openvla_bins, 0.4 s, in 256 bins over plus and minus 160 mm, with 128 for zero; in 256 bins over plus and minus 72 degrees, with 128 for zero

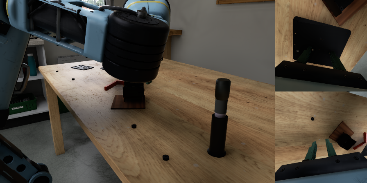R 21 -45 764, 0 84 55, -75 -36 56, 30. L -102 -130 1155, 3 95 32, -83 20 -52, 63. Base. Camera 356, -2 -95 -31

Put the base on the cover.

128 128 128 128 128 128 70 141 148 64 127 91 116 122 128 128 128
